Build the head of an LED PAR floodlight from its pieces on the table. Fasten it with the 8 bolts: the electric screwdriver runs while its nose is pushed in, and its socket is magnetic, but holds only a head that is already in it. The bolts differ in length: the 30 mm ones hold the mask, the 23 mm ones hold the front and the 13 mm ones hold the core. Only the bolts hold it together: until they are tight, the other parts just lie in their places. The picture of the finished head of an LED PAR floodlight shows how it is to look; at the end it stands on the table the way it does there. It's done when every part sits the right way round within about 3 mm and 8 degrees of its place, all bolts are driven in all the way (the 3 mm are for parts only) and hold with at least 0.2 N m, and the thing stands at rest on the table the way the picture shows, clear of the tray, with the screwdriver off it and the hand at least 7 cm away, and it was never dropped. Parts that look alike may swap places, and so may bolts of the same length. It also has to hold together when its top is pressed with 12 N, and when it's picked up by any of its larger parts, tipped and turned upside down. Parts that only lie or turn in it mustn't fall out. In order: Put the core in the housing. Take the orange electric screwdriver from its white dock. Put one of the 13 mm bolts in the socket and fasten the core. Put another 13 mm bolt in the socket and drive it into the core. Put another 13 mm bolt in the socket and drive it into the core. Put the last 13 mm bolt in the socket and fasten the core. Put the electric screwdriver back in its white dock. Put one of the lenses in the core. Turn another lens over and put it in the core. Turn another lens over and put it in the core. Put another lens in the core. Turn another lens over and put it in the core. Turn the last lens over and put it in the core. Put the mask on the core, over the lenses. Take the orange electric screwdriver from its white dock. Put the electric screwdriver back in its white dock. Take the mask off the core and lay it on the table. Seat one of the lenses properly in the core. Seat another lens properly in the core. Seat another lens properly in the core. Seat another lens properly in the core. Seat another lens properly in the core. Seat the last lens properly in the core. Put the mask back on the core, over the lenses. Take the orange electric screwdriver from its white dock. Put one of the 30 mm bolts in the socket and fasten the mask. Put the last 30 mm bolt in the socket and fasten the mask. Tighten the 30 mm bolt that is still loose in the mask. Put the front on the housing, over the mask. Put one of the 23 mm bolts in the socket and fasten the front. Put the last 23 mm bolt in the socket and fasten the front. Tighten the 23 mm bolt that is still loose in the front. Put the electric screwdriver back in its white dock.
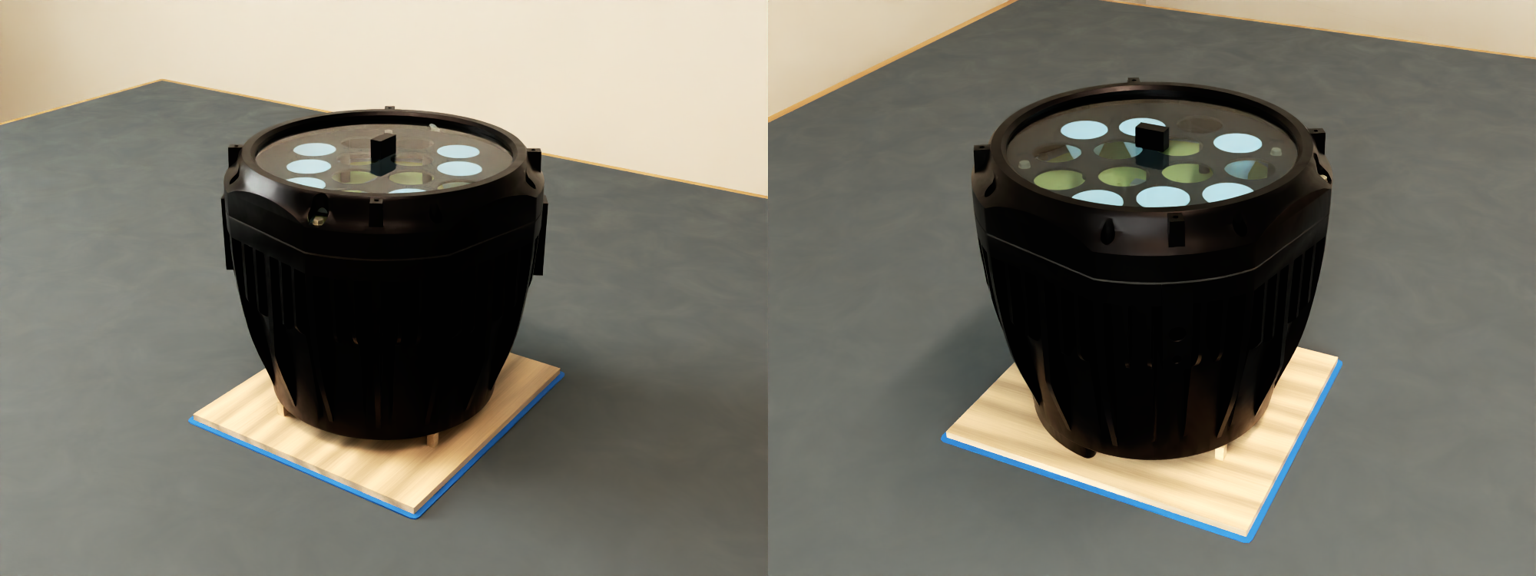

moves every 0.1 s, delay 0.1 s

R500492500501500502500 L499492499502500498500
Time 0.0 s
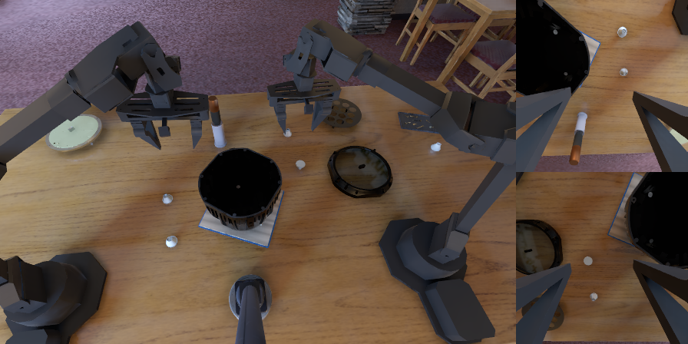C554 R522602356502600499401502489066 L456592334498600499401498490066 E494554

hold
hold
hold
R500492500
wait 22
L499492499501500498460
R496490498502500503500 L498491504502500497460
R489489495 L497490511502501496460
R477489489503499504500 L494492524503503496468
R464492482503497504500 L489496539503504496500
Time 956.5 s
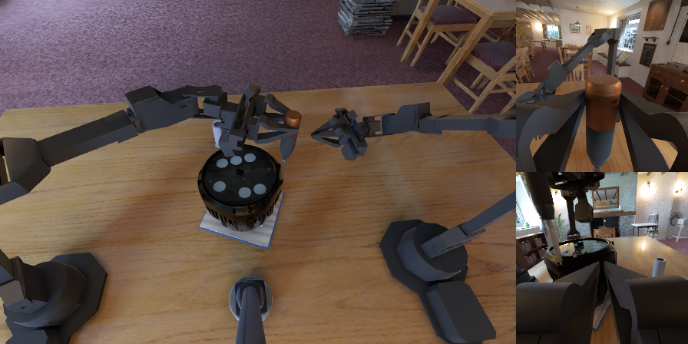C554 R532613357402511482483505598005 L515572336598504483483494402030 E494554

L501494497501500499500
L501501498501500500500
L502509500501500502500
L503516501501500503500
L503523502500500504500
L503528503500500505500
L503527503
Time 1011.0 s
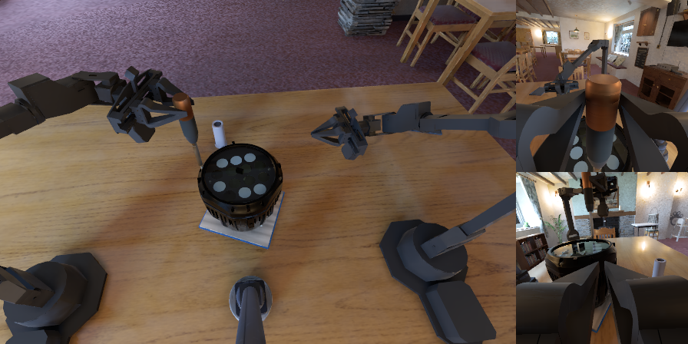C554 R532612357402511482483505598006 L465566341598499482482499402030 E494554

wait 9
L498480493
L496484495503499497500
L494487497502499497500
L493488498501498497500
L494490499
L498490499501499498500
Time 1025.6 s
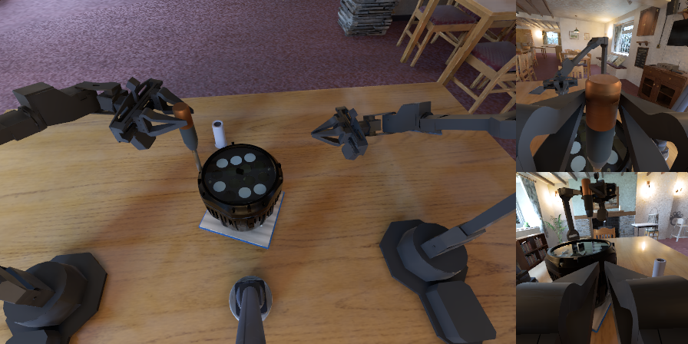C554 R532612357402511483483505598006 L464571340598499483483499402030 E494554

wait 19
L495485495
L495487495
L496489494
L496489493
L497488491
L499487490
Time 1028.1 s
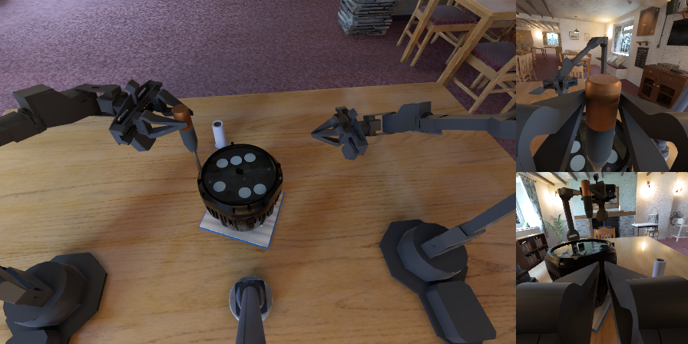C554 R532612357402511483483505598006 L464572340598498483483500401030 E494554

L502487494
L504488498
L503488501
L500488504
L497489503
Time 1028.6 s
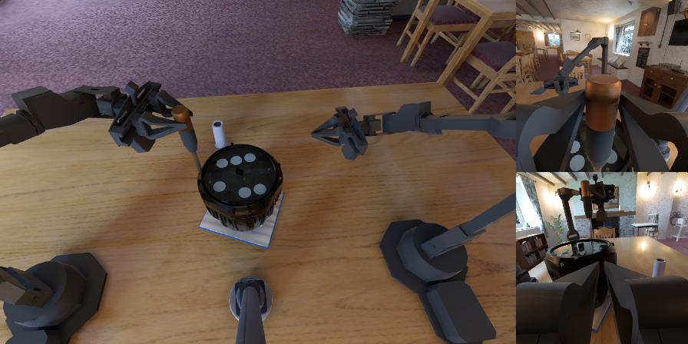C554 R532612357402511483483505598006 L464572340599498484484500401030 E494554

L494489501
L492488499
L492488496
L494488493
L497487491
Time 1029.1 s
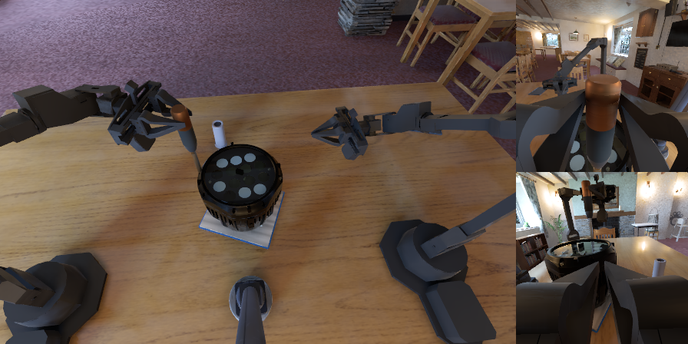C554 R532612357402511483483505598006 L463572340598497482482499402030 E494554

L500487491
L501487492
L501488498
L500491503
L500496504501501499500
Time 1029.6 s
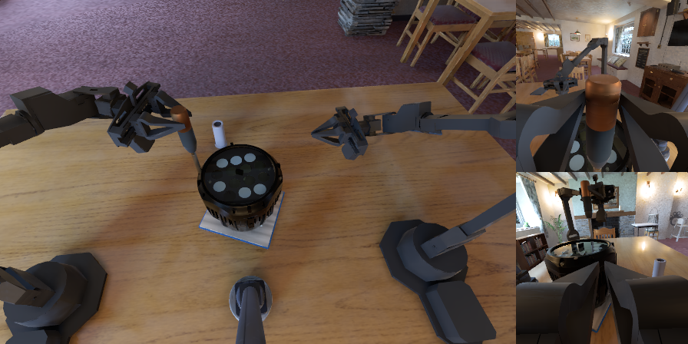C554 R532612357402511483483505598006 L464572339599497484484500401030 E494554

L501501504501501500500
L501507503500500502500
L501513502500500503500
L501517501500500505500
L502520501499500505500
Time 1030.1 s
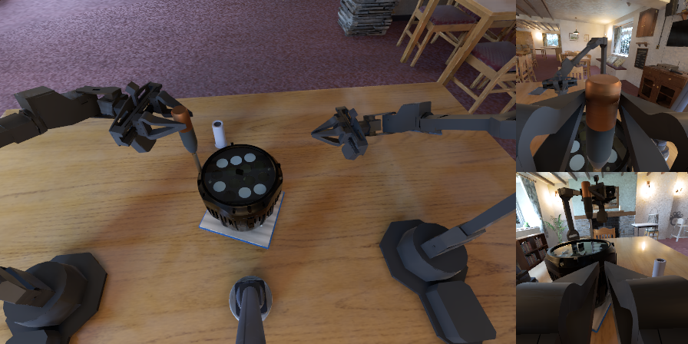C554 R532612357402511483483505598006 L464573340598497483483499402030 E494554

L501520501
hold
hold
hold
hold
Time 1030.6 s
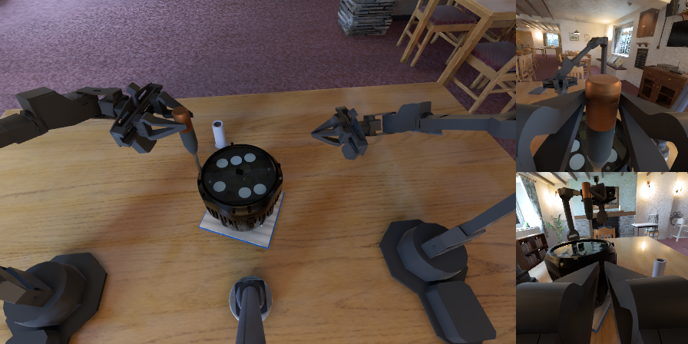C554 R532612357402511483483505598006 L464573340598497483483499401030 E494554

hold
hold
R500492501
hold
hold
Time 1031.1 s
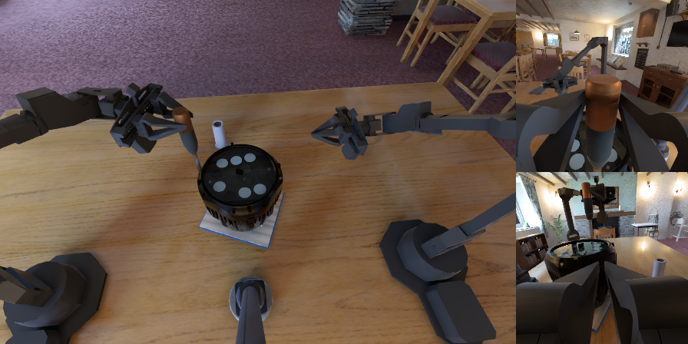C554 R532612357402511483483505598006 L464573340599497483483499401030 E494554

hold
hold
hold
hold
hold
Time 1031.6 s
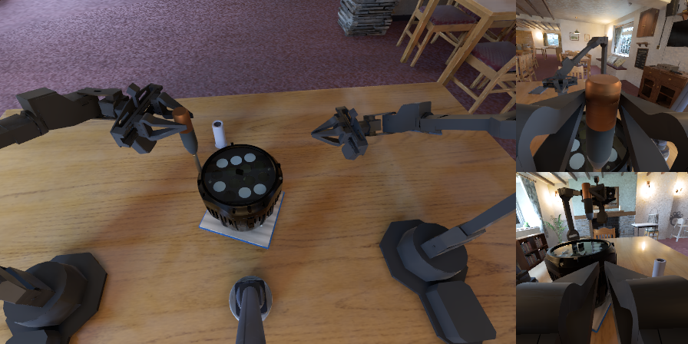C554 R532612357402511483483505598006 L464573340599497483483499401030 E494554

hold
hold
hold
hold
hold
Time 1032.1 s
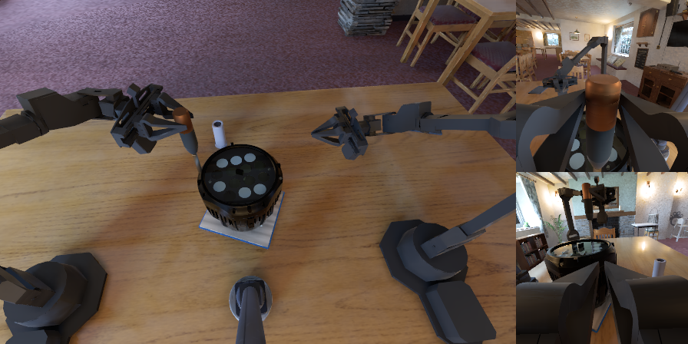C554 R532612357402511483483505598006 L464574340599498483483499401030 E494554

hold
hold
hold
L500517500
hold
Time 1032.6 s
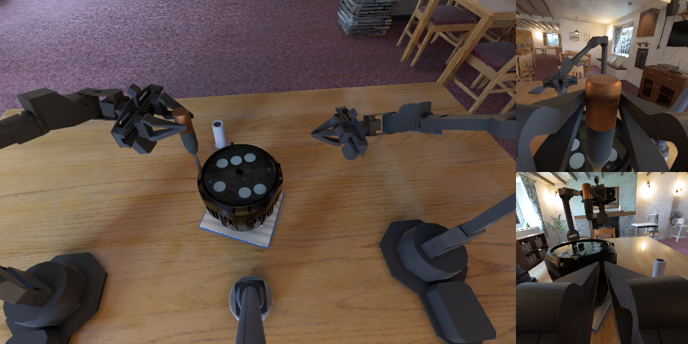C554 R532612357402511483483505598006 L464574340599498483483499401030 E494554

hold
hold
hold
hold
L501517500
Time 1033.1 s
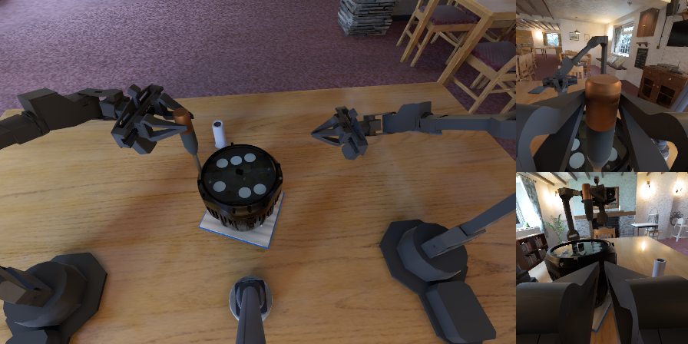C554 R532612357402511483483505598006 L464574340599498483483499401030 E494554

hold
hold
hold
L500516500500500504500
hold
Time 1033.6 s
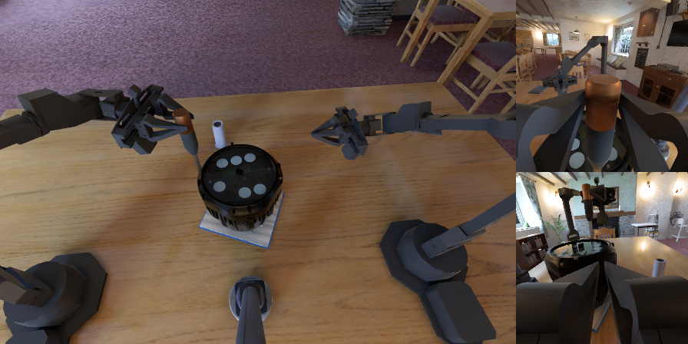C554 R532612357402511483483505598006 L464574340599498483483499401030 E494554

hold
hold
hold
hold
hold
